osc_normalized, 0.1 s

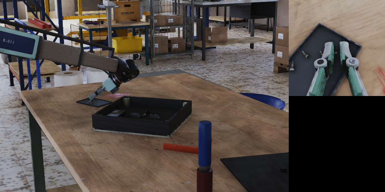R 629 357 23, -72 39 -57, 48 88 0, 10. Base. Camera 18 -1789 583, 37 90 -25, 92 -38 -2

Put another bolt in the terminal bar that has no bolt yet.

[0.000, -0.001, -0.012, 0.000, 0.000, 0.000, 0.79, 0.000, 0.000, 0.000]
